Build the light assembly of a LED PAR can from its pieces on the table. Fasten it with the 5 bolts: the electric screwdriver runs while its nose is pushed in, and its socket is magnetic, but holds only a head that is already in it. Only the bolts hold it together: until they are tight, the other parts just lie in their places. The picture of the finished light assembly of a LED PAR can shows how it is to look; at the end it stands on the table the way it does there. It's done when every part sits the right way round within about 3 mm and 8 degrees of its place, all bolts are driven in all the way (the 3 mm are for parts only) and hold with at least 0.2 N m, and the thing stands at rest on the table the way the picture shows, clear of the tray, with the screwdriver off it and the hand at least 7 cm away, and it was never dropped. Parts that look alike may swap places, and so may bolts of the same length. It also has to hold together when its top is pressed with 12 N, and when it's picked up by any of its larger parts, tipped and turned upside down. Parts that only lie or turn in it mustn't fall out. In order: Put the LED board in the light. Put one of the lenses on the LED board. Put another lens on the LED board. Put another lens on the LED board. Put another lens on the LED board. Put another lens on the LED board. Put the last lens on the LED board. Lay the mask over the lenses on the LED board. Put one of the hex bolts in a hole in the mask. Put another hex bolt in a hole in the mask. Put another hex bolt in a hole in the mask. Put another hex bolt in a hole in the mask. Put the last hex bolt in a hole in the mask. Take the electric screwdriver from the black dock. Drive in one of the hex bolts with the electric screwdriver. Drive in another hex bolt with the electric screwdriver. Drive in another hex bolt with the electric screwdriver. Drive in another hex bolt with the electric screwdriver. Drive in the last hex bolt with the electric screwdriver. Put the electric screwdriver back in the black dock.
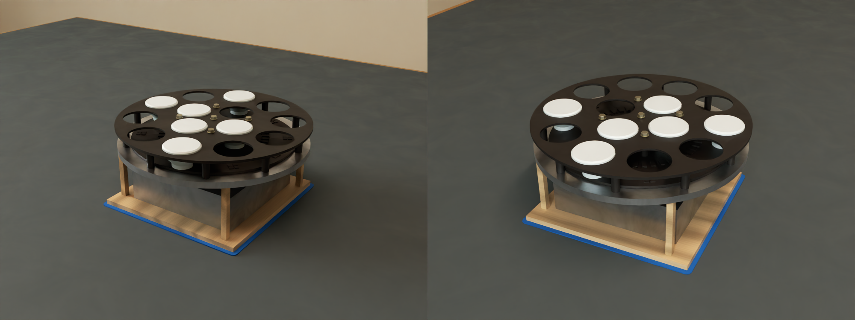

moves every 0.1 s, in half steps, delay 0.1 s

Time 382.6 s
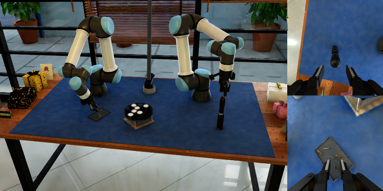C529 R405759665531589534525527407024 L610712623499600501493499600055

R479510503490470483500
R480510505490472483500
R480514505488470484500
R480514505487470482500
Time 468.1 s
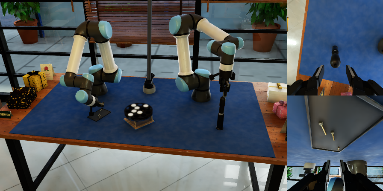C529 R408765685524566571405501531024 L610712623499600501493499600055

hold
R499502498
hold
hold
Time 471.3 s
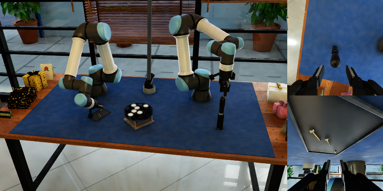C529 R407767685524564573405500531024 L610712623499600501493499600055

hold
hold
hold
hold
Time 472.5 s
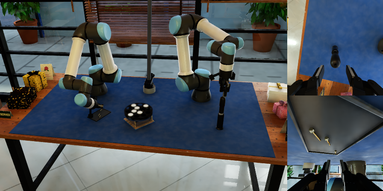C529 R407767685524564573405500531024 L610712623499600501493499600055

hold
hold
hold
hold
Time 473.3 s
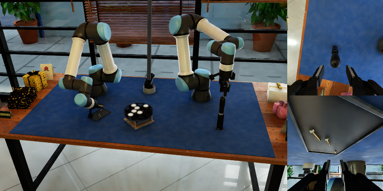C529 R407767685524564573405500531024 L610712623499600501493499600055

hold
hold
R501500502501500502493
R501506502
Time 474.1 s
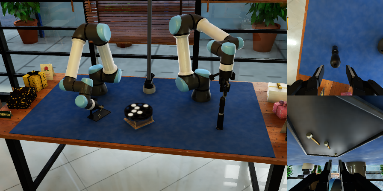C529 R407770686524563574405500530017 L610712623499600501493499600055

R500518500
R500512500
R500504500500500500483
hold
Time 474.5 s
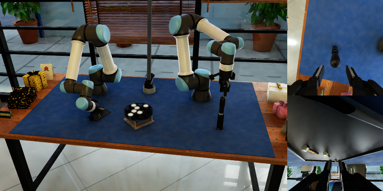C529 R407773686523563574405500530017 L610712623499600501493499600055

hold
hold
hold
hold
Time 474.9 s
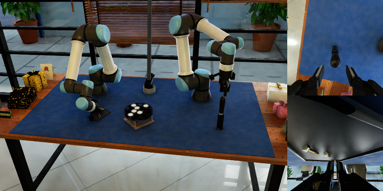C529 R407773685523563574405500530006 L610712623499600501493499600055

hold
hold
hold
hold
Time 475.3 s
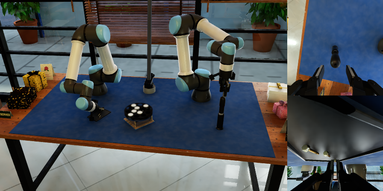C529 R407773686523563574405500530006 L610712623499600501493499600055

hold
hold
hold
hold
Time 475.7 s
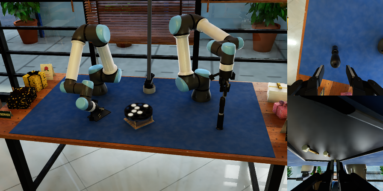C529 R407773686523563574405500530006 L610712623499600501493499600055

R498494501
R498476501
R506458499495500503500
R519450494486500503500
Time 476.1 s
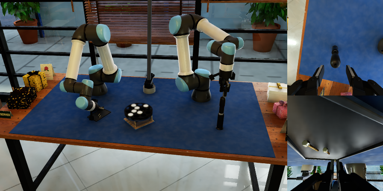C529 R407771686523563574405500530006 L610712623499600501493499600055

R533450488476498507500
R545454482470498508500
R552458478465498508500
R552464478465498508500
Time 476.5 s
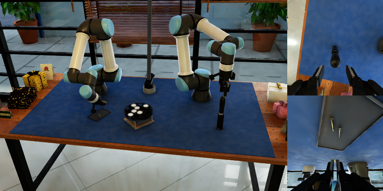C529 R415759682518578560404500529006 L610712623499600501493499600055

R553468479464498509500
R557468479463498507500
R560466475463498507500
R558468476464498509500
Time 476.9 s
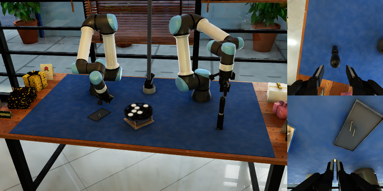C529 R427752678511592537404501526006 L610712623499600501493499600055

R558472476463498507500
R557476479463498507500
R555480480461498508500
R554486478461498508500
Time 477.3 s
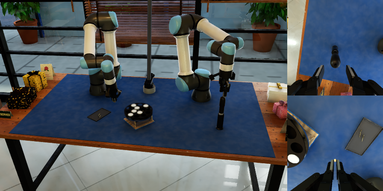C529 R440746673504599511403501524006 L610712623499600501493499600055

R554488478463498507500
R552490478464498509500
R552494475462498510500
R559500474462498510500
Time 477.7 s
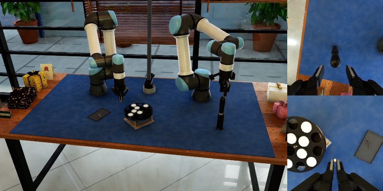C529 R452743668497599483403501522006 L610712623499600501493499600055

R562502472463498507500
R567504472463496507500
R561508474464496509500
R551512480464498509500
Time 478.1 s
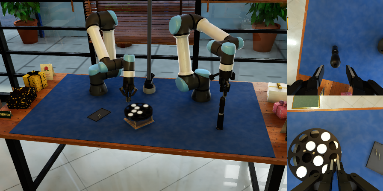C529 R464743663492592461402501521006 L610712623499600501493499600055

R534520488473498506500
R517528493486498503500
R505526497
hold
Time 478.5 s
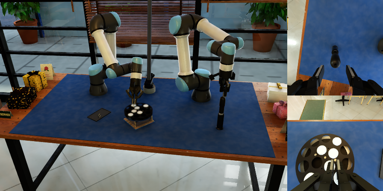C529 R472746660489582444402500519006 L610712623499600501493499600055

hold
hold
hold
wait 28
R499502498498500497500
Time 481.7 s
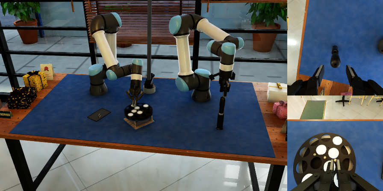C529 R472748660489582444402500519006 L610712623499600501493499600055

R497504499495500491500
R497504502495500487500
R498502501
hold
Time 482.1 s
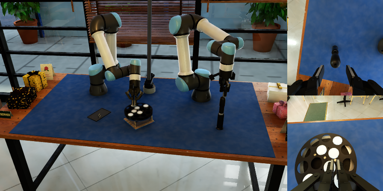C529 R471748660495581441402507519006 L610712623499600501493499600055

hold
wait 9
R500502500
R500506500
R500506500
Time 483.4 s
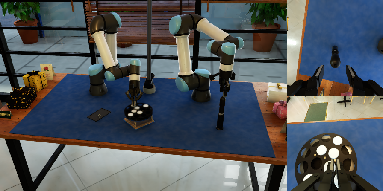C529 R471749660494581441402507519006 L610712623499600501493499600055

R500504500
R500504500
R500506500
hold
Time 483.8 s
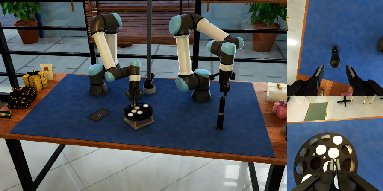C529 R471750660494581441402507519006 L610712623499600501493499600055

R500504500
R500506500
hold
hold
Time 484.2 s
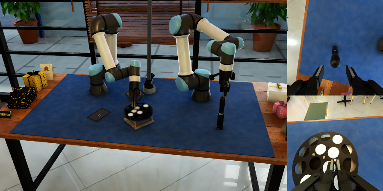C529 R471751660494581441402507519006 L610712623499600501493499600055

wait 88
R500500500500500500515
R500500500500500500509
hold
R501486502
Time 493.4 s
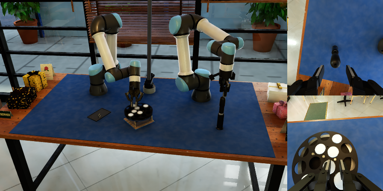C529 R471751660494581441402507519019 L610712623499600501493499600055

R500470504
R487470505511500499500
R469484506523500496500
R453498506531500494500
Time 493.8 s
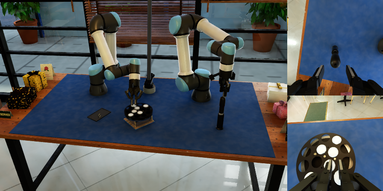C529 R470747660495583444402507519015 L610712623499600501493499600055

R440510508534500495500
R437516506536500494500
R436516501536500494509
R437516499536500494500
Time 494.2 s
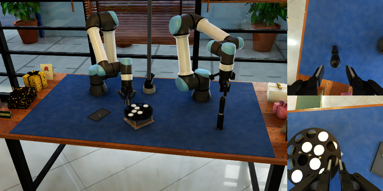C529 R458748662499594465402506521015 L610712623499600501493499600055

R441516501536500495500
R442518503536500495500
R444520502536500494500
R443520500536500495500
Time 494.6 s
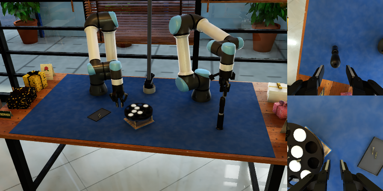C529 R445752662503600491403505522024 L610712623499600501493499600055

R441518501536500495500
R440518499535500496500
R440520499535500496500
R441520501536500495500
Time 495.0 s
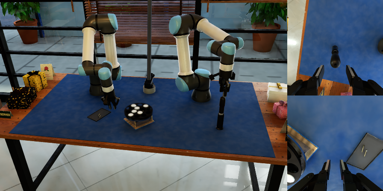C529 R430757662508597521403503523024 L610712623499600501493499600055

R442520503536498494500
R441520501536498495500
R438520500536500495500
R441520501535500496500
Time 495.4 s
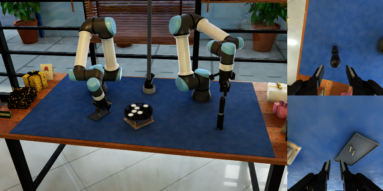C529 R419761663512589543403502523024 L610712623499600501493499600055

R446520503532498496500
R464522502521498497500
R482524501512500500500
R496516500
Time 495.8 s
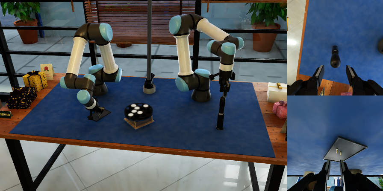C529 R408765664515577561403501523024 L610712623499600501493499600055

hold
R502500499500498500500
hold
hold
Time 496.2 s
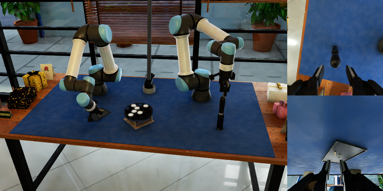C529 R408767663515576563403500523024 L610712623499600501493499600055

hold
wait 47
R499504503500506500488
R498514505500514500500
R498520505500518500500
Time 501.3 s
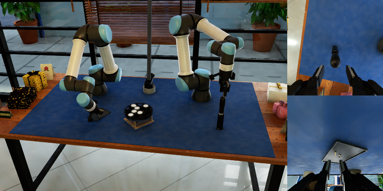C529 R408768664516576563403500526012 L610712623499600501493499600055

R499522503500516500500
R498520501500510500500
R494514501
R494508501
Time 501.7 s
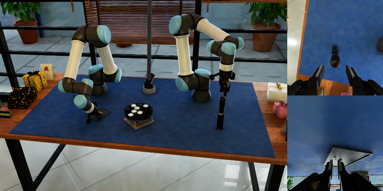C529 R407772664522576561406499535012 L610712623499600501493499600055

R494508501
hold
hold
R498504501500502500488
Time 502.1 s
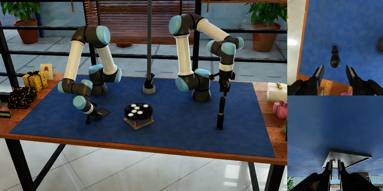C529 R406773665523576561406500535012 L610712623499600501493499600055

hold
R497498499
R500502500
R501504502
